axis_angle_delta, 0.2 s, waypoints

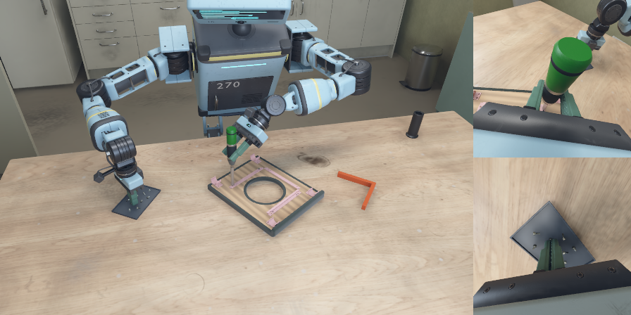R 520 -442 15, 1 0 -100, -86 -51 -1, 2. L 526 -117 161, 35 -75 -57, -91 -42 0, 31. Base. Camera 1480 -264 876, -79 14 -60, 18 98 -1

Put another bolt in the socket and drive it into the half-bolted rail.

right position: 0.0 0.0 -0.1; gripper: 0.0
left position: -0.2 0.0 -0.1; gripper: 0.0
base: 0.0 0.0 0.0
